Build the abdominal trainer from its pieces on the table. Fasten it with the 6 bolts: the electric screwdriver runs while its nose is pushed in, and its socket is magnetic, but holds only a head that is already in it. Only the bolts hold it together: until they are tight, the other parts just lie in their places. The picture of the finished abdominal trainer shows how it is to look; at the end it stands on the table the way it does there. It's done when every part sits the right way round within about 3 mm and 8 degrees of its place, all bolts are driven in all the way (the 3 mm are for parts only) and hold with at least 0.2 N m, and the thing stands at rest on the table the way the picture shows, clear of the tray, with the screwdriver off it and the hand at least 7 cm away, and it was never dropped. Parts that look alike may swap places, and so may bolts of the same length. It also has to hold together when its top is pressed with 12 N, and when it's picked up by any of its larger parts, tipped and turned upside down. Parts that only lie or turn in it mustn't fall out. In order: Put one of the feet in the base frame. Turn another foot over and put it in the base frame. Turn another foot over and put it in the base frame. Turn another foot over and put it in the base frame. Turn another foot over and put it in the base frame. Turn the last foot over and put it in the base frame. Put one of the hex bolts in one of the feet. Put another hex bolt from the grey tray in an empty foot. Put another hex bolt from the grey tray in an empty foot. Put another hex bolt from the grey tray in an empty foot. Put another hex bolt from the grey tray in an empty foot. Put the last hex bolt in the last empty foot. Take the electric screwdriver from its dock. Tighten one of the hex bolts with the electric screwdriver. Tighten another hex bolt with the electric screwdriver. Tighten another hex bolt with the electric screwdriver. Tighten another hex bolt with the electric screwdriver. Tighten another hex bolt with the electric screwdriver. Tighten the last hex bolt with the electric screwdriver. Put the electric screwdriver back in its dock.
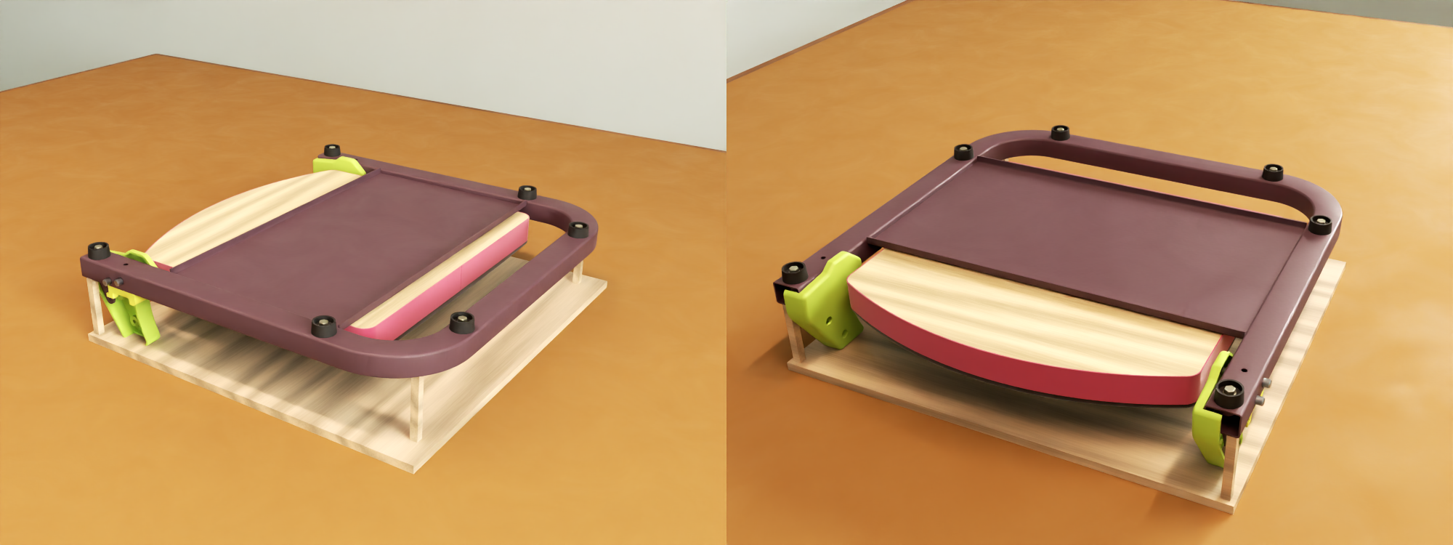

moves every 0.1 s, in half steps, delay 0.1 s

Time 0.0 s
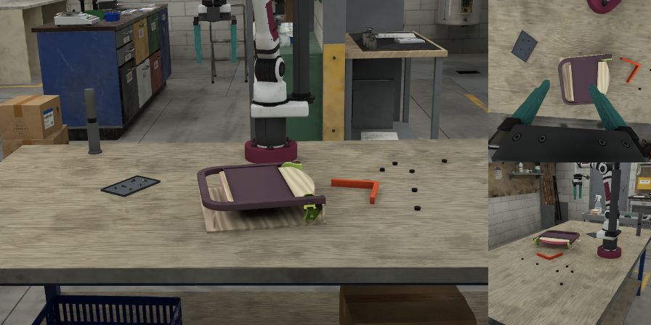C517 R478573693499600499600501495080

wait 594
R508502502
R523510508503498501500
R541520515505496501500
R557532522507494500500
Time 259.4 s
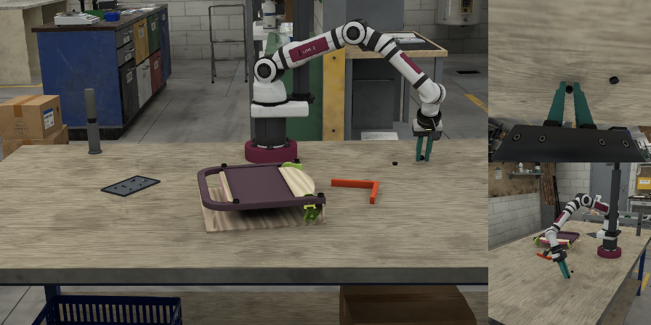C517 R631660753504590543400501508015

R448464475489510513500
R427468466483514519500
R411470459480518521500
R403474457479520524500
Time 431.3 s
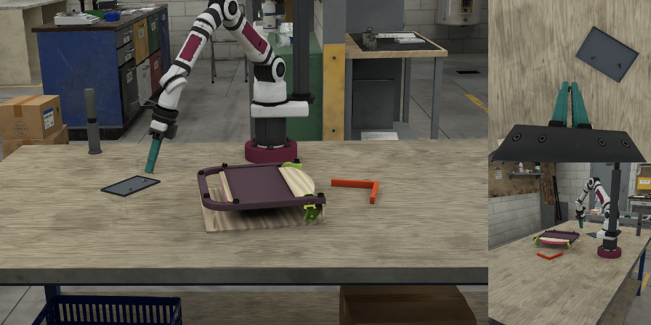C517 R432644681466594495514510598006

R567478436499488531500
R568480435499488531500
R570482434500488532500
R568480435500488532500
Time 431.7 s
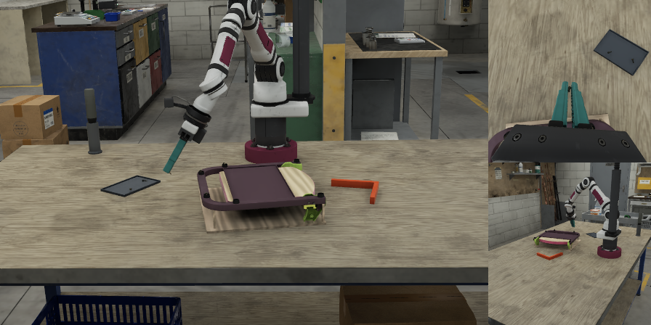C517 R445639667446584492503512599006

R569482432499488533500
R570484429499488533500
R572484428500488532500
R573484427500488532500
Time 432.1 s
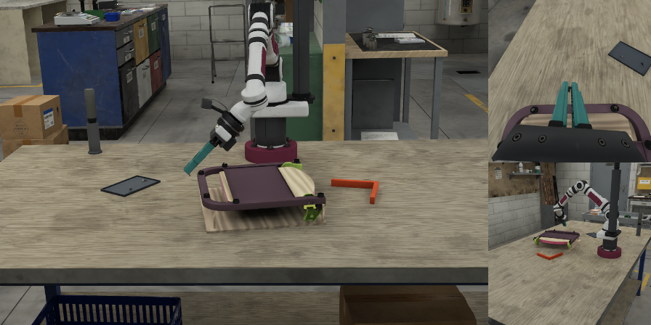C517 R459635653429569487492511599006

R574488429500486532500
R575492433499486533500
R571494435500486532500
R566498438499488531500
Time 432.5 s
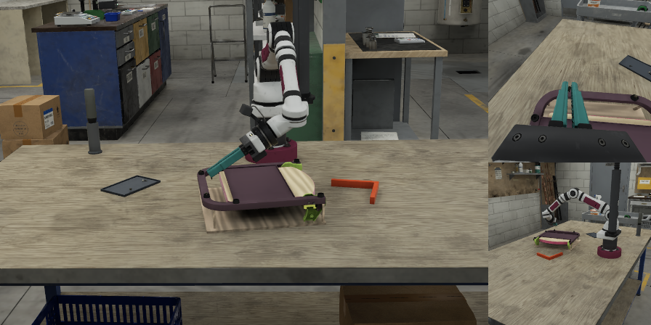C517 R475632638416551480481507598006

R558502445500488528500
R548508451500490523500
R536514463500492516500
R524522474500494512500
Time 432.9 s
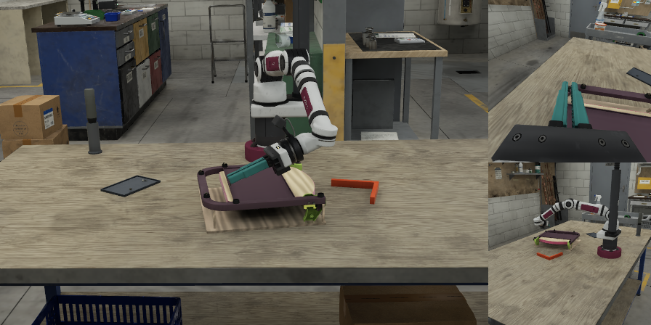C517 R486633627410535475474503597006

R513526483
R504526491
R500518496
hold
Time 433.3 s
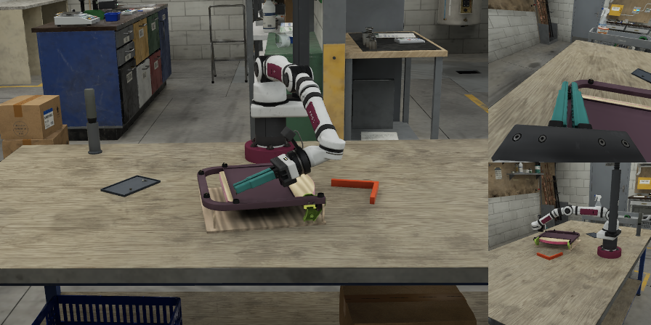C517 R489637624409531473472502596006

hold
hold
R498500501501500502500
hold
hold
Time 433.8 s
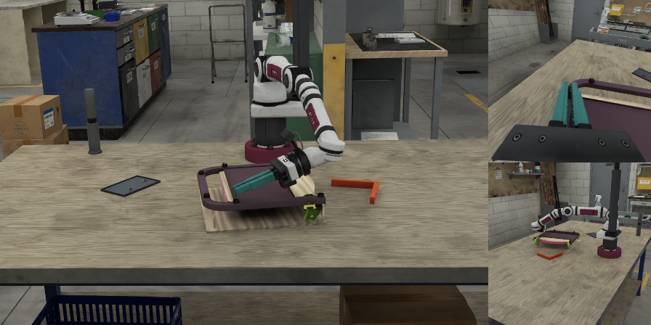C517 R488638624409531473472501596006

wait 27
R500502500
hold
R500504500
hold
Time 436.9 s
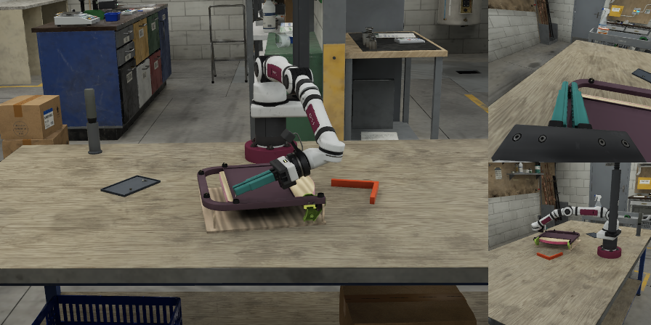C517 R488638624409531473472501596006

R500502500
R500502500
R500504500
hold
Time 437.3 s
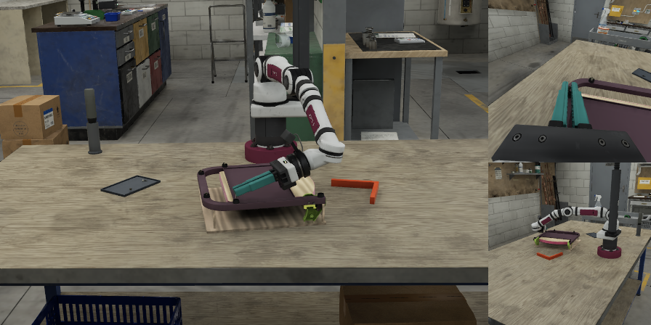C517 R488639624409531473472501596006

R500502500
R500504500
hold
R500504500
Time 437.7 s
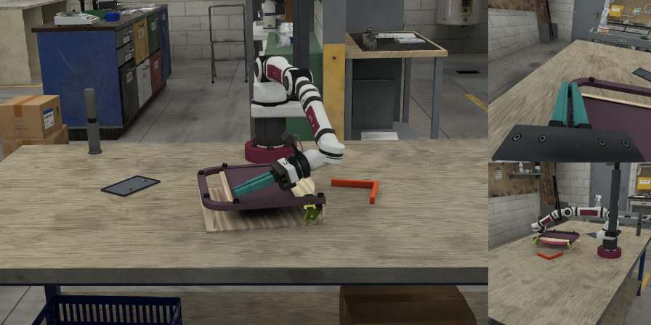C517 R488639624409531473472501596006

hold
R498504501
hold
R500502500
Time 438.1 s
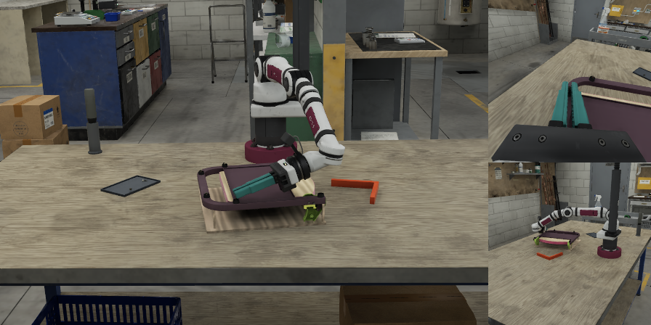C517 R488640624409531473472501596006

R500502500
R500504500
R500504500
R500504500
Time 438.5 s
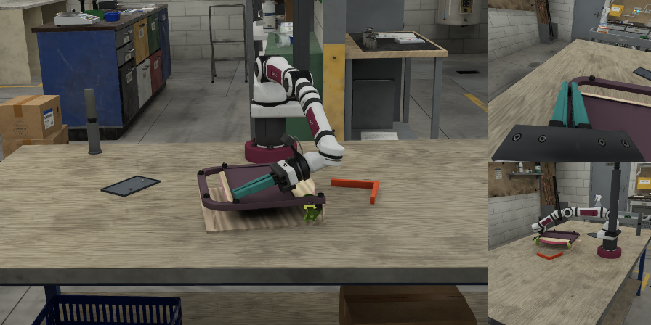C517 R488641624409531473472501596006

hold
R499502498
hold
R500502500
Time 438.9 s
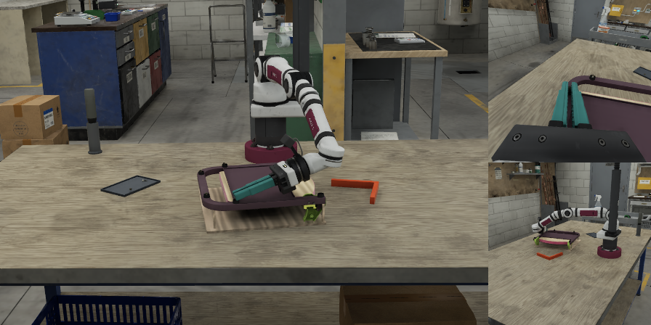C517 R488641624409531473472501596006

hold
hold
hold
hold
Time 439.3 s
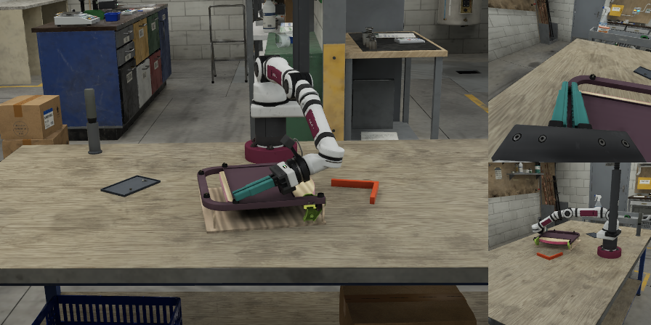C517 R488642624409531473472501596006

hold
hold
hold
hold
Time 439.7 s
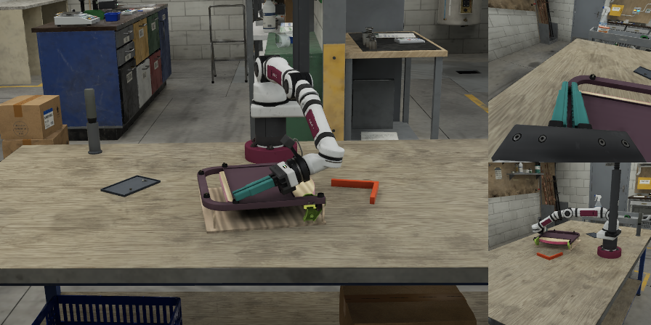C517 R488642624409531473472501596006

hold
hold
hold
hold
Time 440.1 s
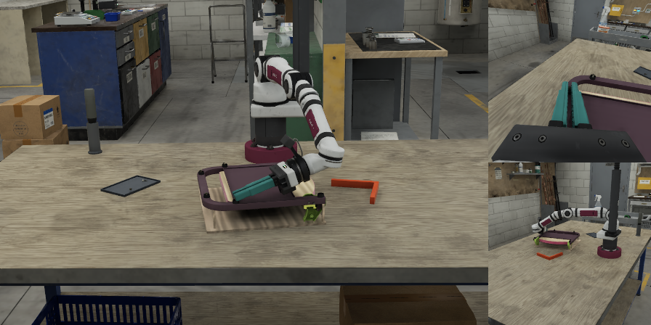C517 R488642624409531473472501596006

hold
hold
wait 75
R500500500500500500515
R500500500500500500505
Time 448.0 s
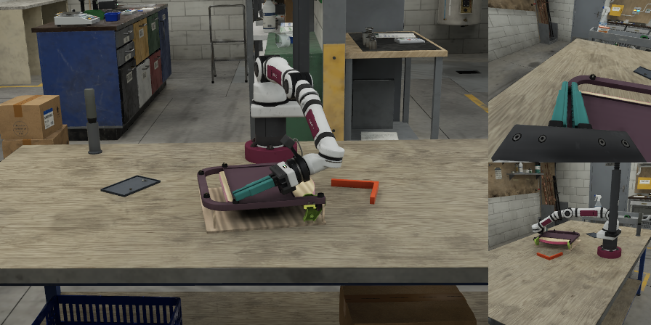C517 R488642624409531473472501596006

hold
hold
R500498500
R499488498
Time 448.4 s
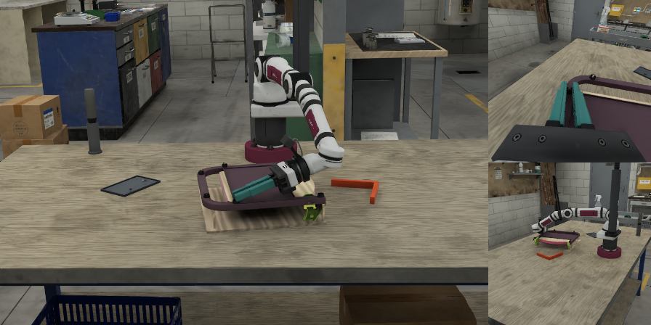C517 R488642624409531473472501596011

R497478499
R494476506501500497500
R488482516
R477488532501500495500
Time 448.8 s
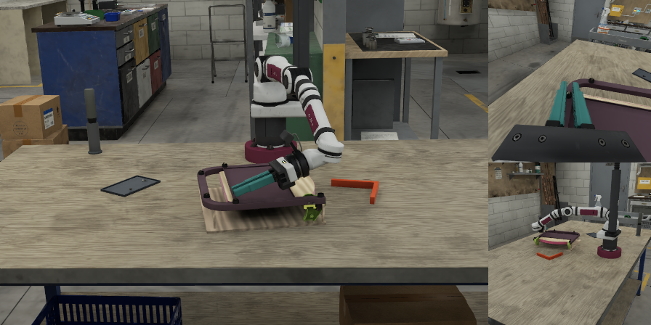C517 R488638624409531473472501596011

R466492545503500489505
R455498561505500485500
R445504572506500483500
R437506578506502483500
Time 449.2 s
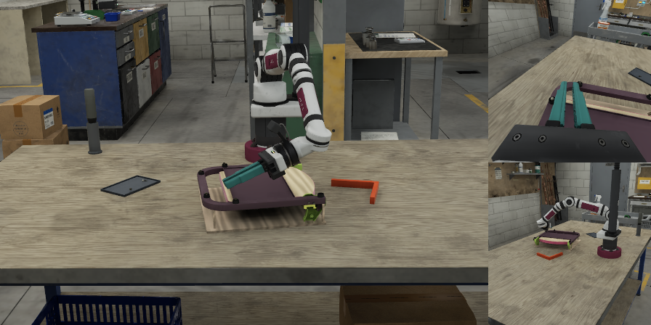C517 R481636633412538472471502596012

R433506580506502483497
R433508583508502482500
R434510585508502482500
R435510584508502482507
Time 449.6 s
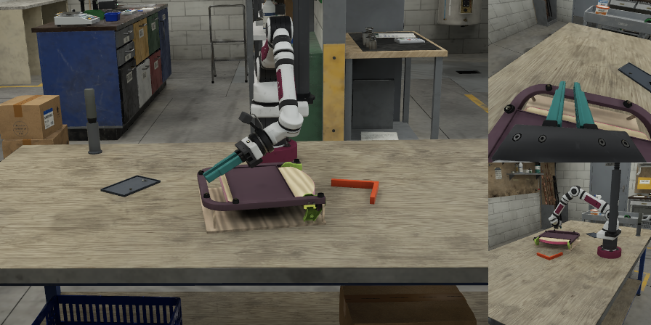C517 R468638650417550473470502595016

R434512582506500483500
R435516584506500483500
R436518586508500482500
R436520586508502482500
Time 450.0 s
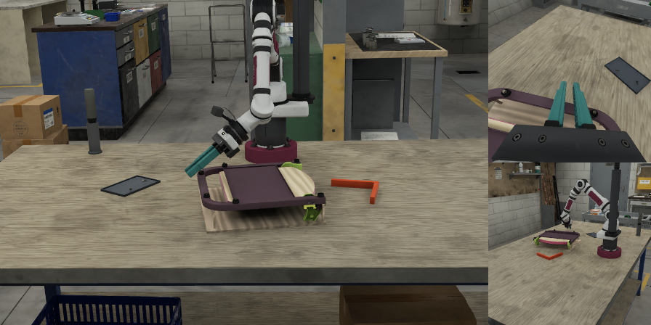C517 R455641667425561475470502595013

R435520584506502483500
R437520583506500483500
R439520582508500482500
R439520582506500483500
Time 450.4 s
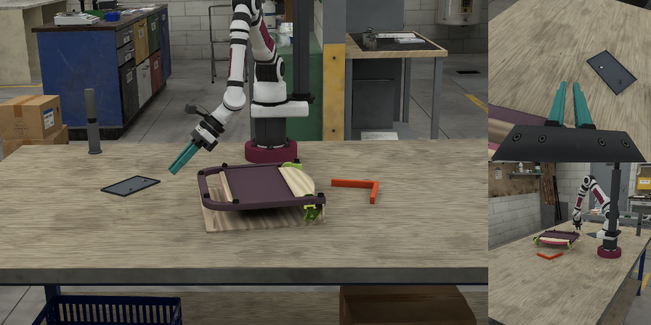C517 R443645685434571477470502595013

R440518579506500483500
R438518576507500484500
R437520571507500484500
R446522566505500485500
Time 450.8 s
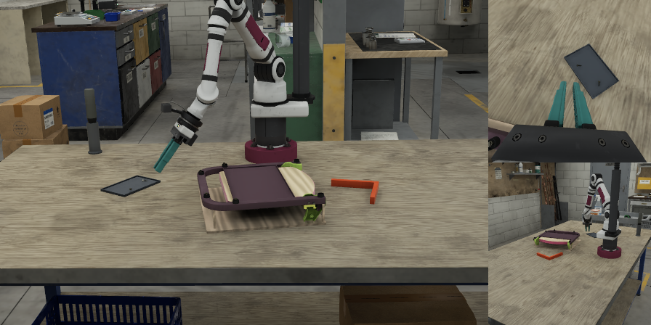C517 R431649701444580480469502595013

R454522559505500488500
R462524550504500491500
R469524539503502494500
R481524523502500496500
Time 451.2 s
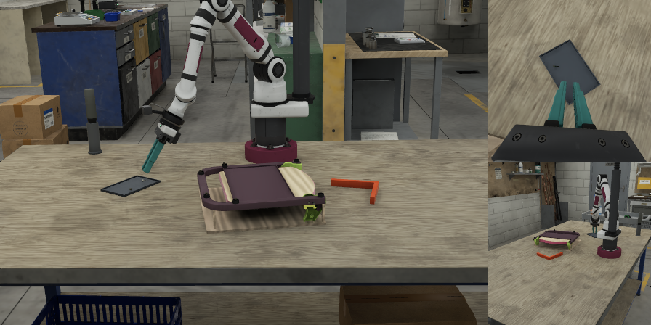C517 R421654714452586482469503595013

R490522510502500499500
R497514502
hold
R500500500
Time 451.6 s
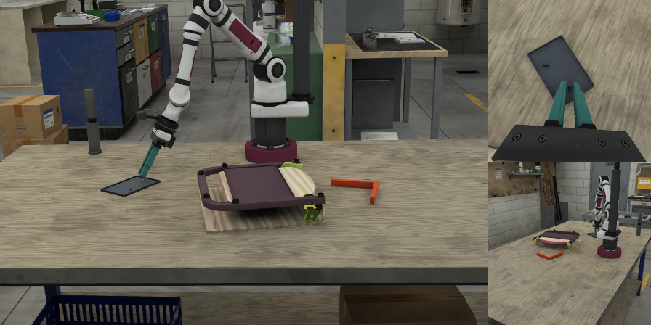C517 R418658717454587483469502595013

hold
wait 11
R498504501500506500500
R497508502500510500500
R498510501500508500500
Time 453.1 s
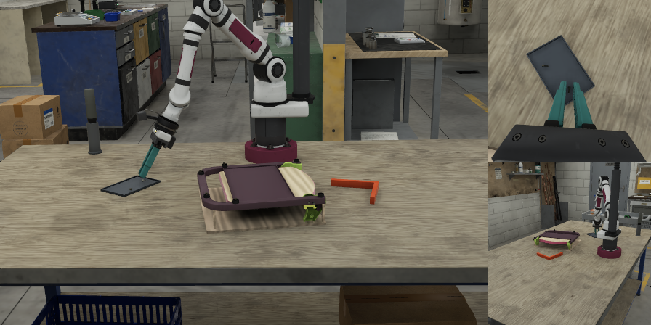C517 R418658717454587484471502596013

R500508500500504500500
R500508500
R498508501
R499508498
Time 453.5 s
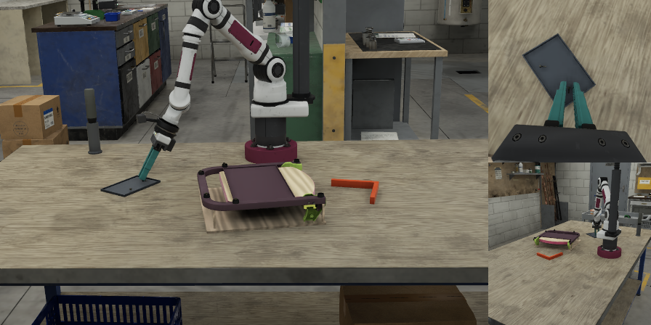C517 R418660717453587486474502597013

R499506498
R502504499
R500504500
R500506500
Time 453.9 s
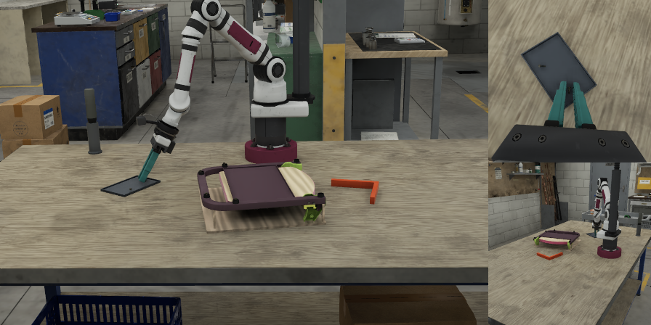C517 R418662717453587486474502597013

R500500500
hold
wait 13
R500500500500500500494
hold
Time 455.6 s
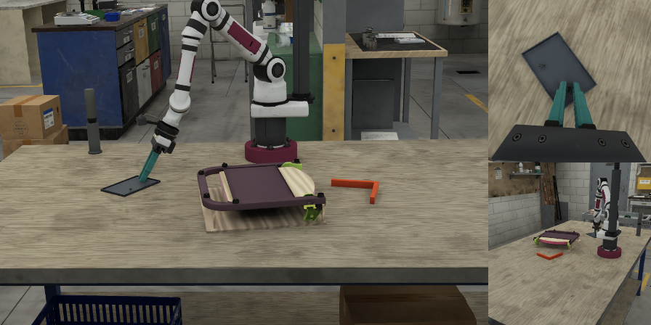C517 R418662717453587486474502597013

hold
hold
hold
R500500500500500500497
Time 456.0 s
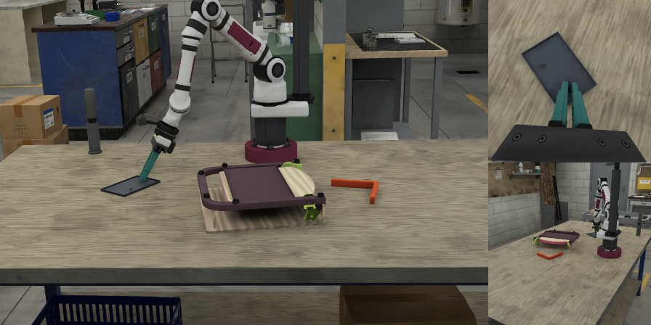C517 R418662717453587486474502597007

hold
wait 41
R500498500
R500488500
R500480500
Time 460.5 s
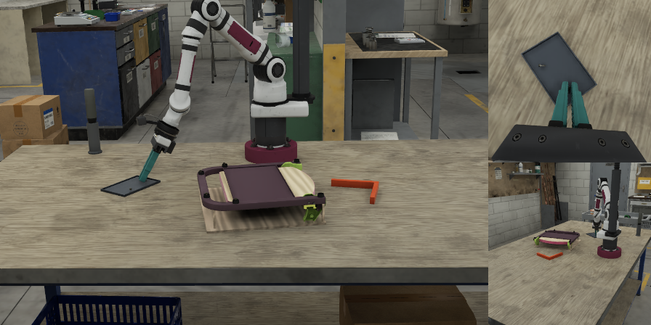C517 R418661717453587486474502597006

R500484500500504500500
R497494499500510500500
R496498498500518500500
R496498498500522500500
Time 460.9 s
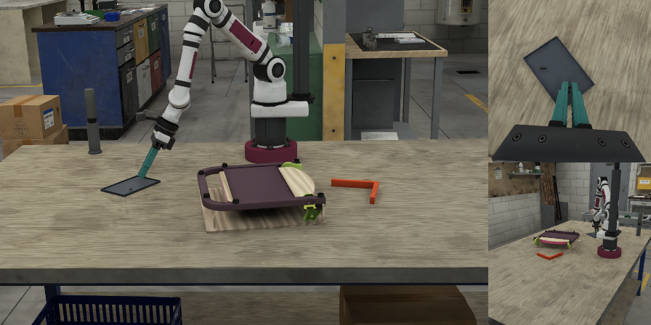C517 R417659717452587488479502598006

R496500500500528500500
R496500500500532500500
R496500500500532500500
R497500499500532500500
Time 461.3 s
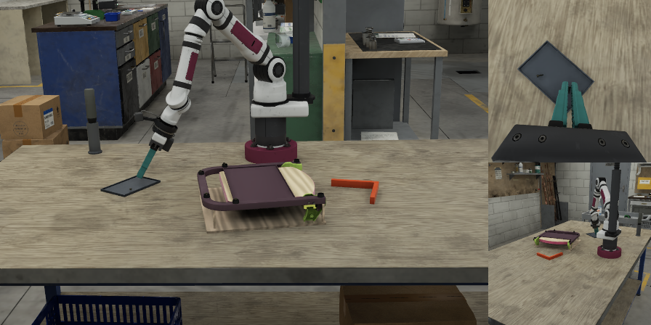C517 R416658717451587498500502600006

R497504499502528499500
R499504498502524499500
R499502498500520500500
R499502498498516501500
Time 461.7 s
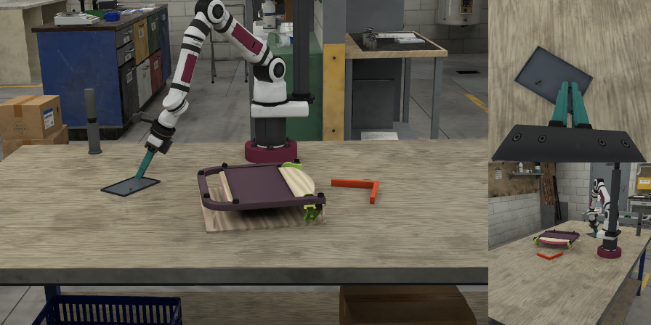C517 R416659717452587508519501598006

R499506498500512500500
R502510499
R500506500500502500500
R500502500
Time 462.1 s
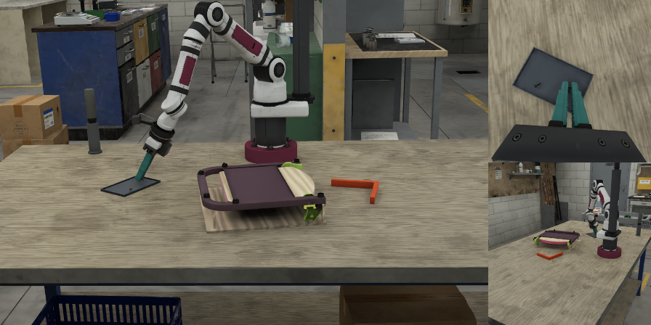C517 R416660717453587511526501597006

hold
hold
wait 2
R497502499
R497504499
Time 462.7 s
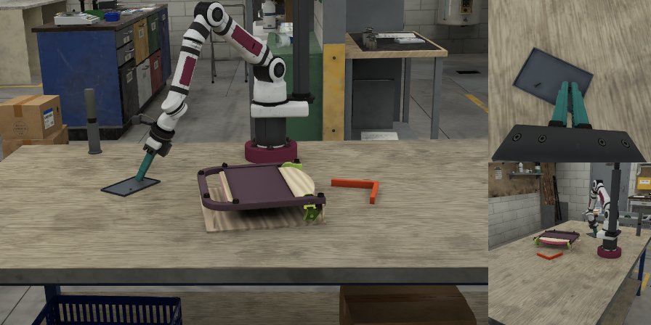C517 R416661716452587511526502597006

R500504500
hold
R500504500
R500504500
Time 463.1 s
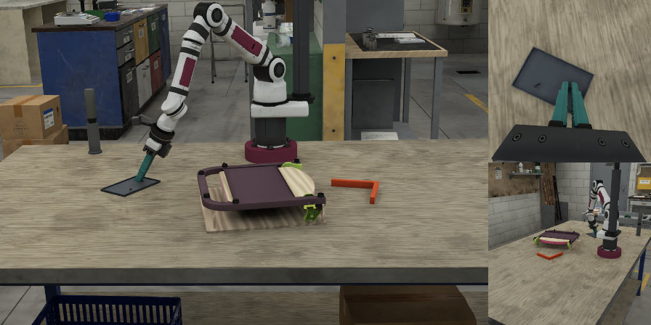C517 R416661716452587511526502597006

R500504500
R500504500
R500500500
hold
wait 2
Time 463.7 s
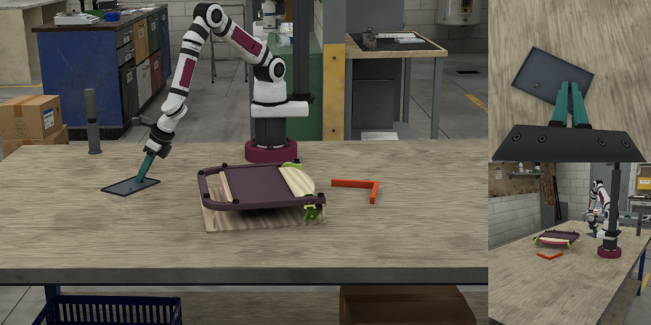C517 R416662716452587511526502597006

hold
hold
R500500500500500500505
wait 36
R500494500
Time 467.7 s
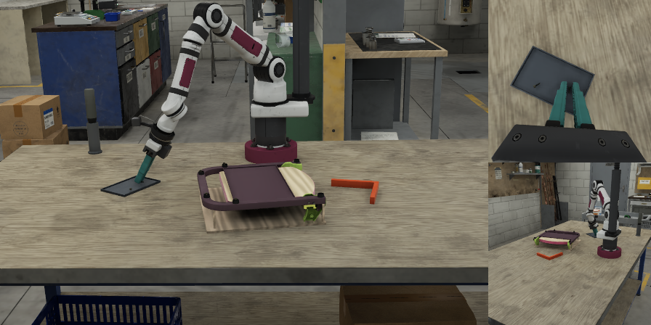C517 R416662716452587511526502597011

R500484500
R500478500499502498500
R501480502500502496500
R501486502497504490505
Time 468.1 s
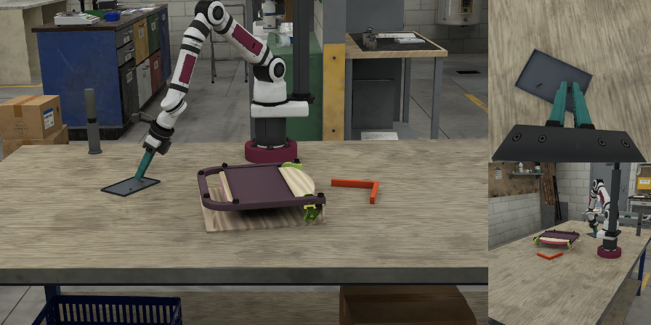C517 R416659717453588511527502596011

R500490500494506485500
R500494500493508481500
R501496502492508479497
R499496503490508476500
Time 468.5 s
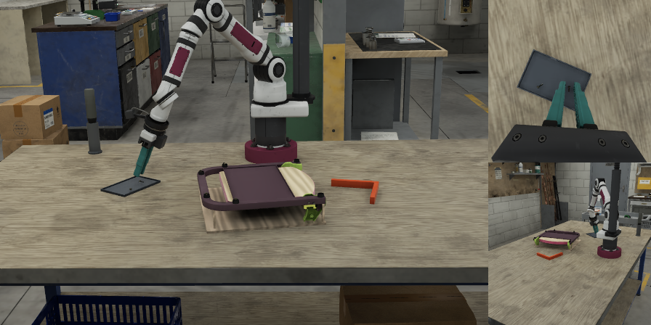C517 R416657717464593509531503595016

R498496501489508474500
R500498500490510471500
R502500499489510469500
R502500499489510469500
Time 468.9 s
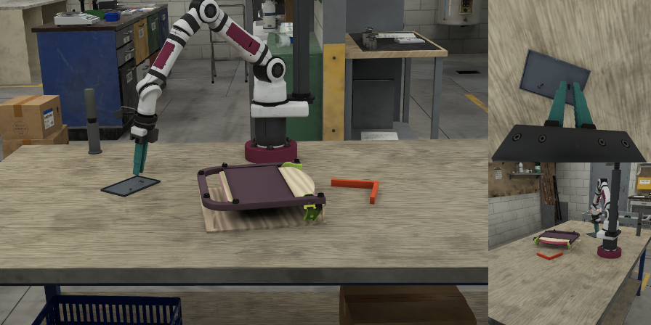C517 R416656717483598504538503592013

R500502500488510472500
R500504500490508476500
R500506500491506480500
R500512500494506485500
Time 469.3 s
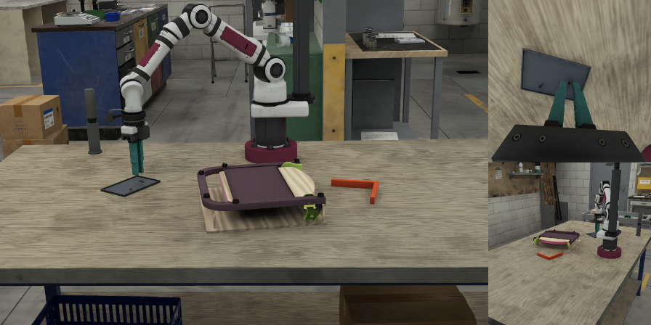C517 R417656716502600497544502590013

R500516500497504490500
R500516500
R500508500499500498500
hold
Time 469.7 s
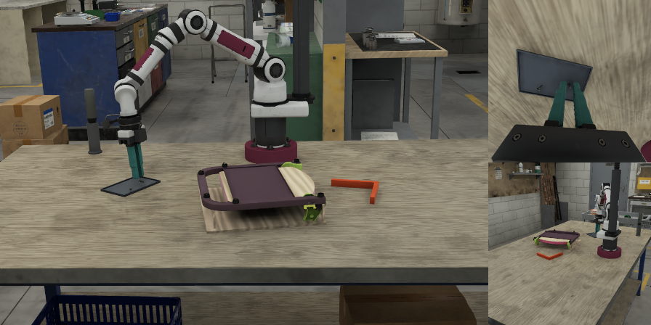C517 R417659716508600495547501589013

hold
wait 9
R500502500500496500500
R500506500500488500500
R500510500500486500500
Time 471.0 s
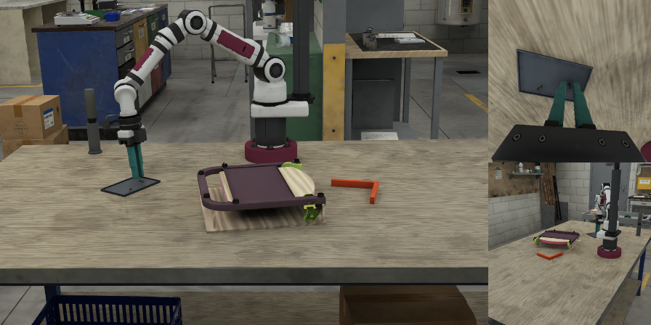C517 R417659716508600495546501589013

R500510500
R500508500
R500508500
R500508500
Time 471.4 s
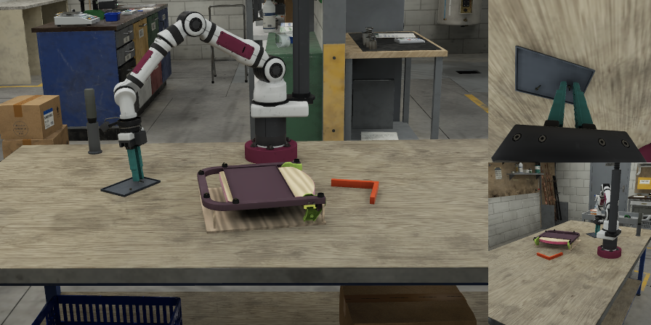C517 R417661716509600495540501592013

R500508500
R499506498
R498504501
R500500500
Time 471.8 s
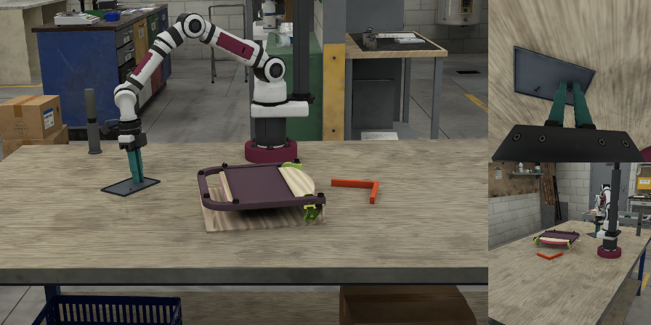C517 R417662716509600495540501592013

hold
R500500500
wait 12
R500500500500500500487
hold
hold
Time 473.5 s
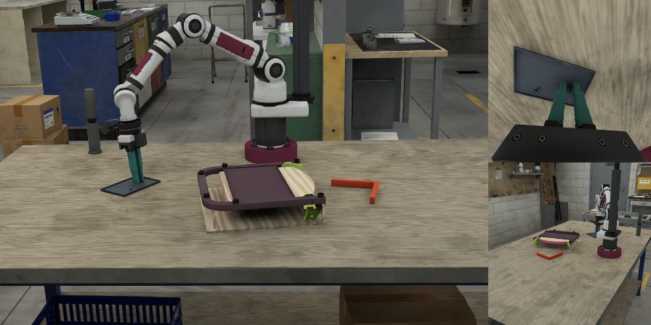C517 R417662716509600495540501592013

hold
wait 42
R500498500
R500488500
R500476500
